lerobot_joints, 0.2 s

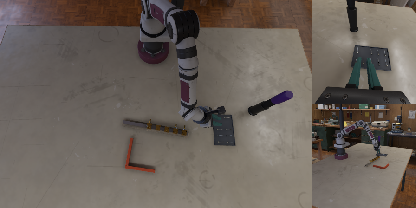R joints -18 54 96 63 51 30, 407 304 47, 0 71 -71, 100 0 0, 16. Camera 559 9 781, -30 1 -95, -1 100 1
{"j1.pos": -17.8, "j2.pos": 53.5, "j3.pos": 95.8, "j4.pos": 62.6, "j5.pos": 51.4, "j6.pos": 30.2, "grip.pos": 20}

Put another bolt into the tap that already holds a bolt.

{"j1.pos": -18.3, "j2.pos": 56.1, "j3.pos": 94.4, "j4.pos": 64.2, "j5.pos": 50.6, "j6.pos": 28.9, "grip.pos": 20}
